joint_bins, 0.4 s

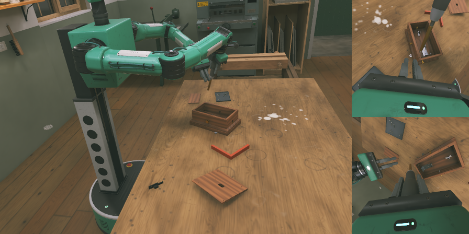R joints 86 9 -82 73 -74 85 24, 600 102 312, -26 33 -91, 59 -69 -42, 35. L joints 67 68 -86 122 -112 40 8, 544 222 205, 42 -50 -76, -77 -64 0, 12. Torso joints 698. Base. Camera 738 -1306 801, -23 85 -48, 97 21 -10

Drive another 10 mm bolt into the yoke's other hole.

142 127 93 179 83 128 182 1 139 147 126 137 153 184 109 28 128 128 128 128
